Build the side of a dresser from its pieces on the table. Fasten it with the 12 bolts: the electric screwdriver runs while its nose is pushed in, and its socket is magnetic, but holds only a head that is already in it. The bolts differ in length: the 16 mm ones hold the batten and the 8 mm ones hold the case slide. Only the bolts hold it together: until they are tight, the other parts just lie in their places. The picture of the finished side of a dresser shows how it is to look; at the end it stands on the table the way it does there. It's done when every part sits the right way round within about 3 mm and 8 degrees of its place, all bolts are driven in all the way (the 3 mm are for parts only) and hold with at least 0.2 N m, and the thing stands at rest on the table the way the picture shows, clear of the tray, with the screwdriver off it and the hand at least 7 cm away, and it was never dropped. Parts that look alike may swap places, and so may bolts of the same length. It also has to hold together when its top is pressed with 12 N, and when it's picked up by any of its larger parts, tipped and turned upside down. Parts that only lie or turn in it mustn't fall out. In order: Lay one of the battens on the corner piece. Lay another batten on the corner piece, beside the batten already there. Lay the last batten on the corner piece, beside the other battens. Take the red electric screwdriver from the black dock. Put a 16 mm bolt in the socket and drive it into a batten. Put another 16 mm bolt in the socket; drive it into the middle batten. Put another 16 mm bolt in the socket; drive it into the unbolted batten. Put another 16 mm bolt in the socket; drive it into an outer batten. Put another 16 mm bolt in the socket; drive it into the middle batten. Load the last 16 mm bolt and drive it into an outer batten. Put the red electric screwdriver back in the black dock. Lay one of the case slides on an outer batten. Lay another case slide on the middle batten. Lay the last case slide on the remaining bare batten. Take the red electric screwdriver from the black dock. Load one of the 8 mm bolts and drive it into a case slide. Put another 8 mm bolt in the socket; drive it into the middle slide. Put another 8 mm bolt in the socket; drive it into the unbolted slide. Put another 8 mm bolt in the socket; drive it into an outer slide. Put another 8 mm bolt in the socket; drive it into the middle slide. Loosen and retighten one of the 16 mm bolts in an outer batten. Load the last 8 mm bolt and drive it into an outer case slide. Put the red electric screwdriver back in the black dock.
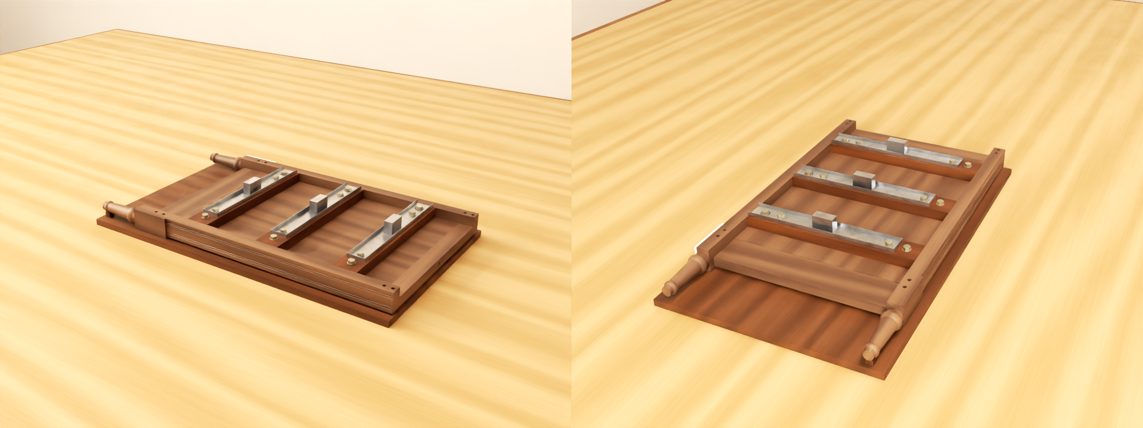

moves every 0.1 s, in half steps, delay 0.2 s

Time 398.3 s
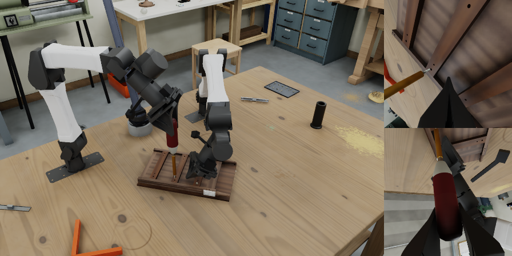C535 R482640446568571481526500596035 L490688447448581474583556508000

R515490496
R515488496
R517488497
hold
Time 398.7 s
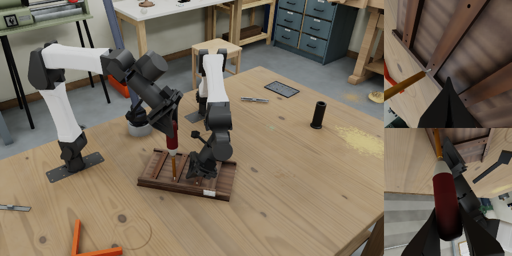C535 R482641445568571481527501596035 L490688447448581474583556508000

hold
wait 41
R514486497
R513488496
R513492496
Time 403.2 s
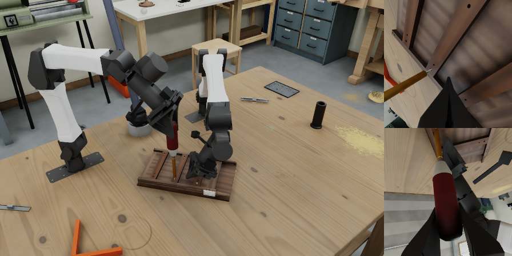C535 R482642445568571481527501596035 L490688447448581474583556508000

hold
R514490494
hold
R515488496
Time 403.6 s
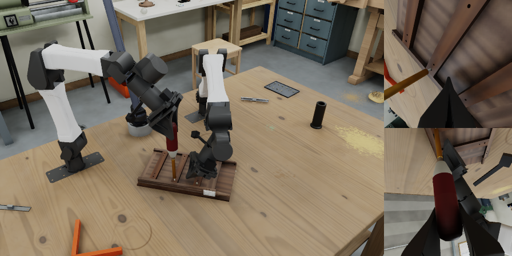C535 R482643445568571481527501596035 L490688447448581474583556508000

R514486497
R513488496497500492500
R511490497498500493500
R510492496
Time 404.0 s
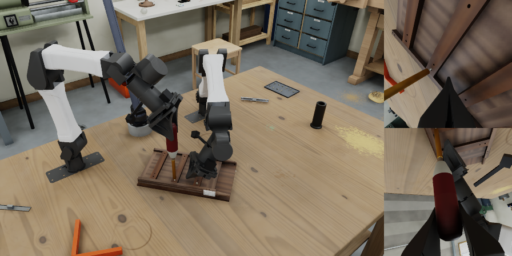C535 R482644445568571481527501596035 L490688447448581474583556508000

R508494497499500496500
R507496498
hold
hold
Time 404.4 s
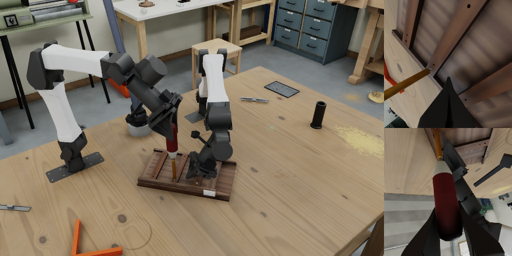C535 R482644445568571481527500596035 L490688447448581474583556508000

hold
hold
hold
hold
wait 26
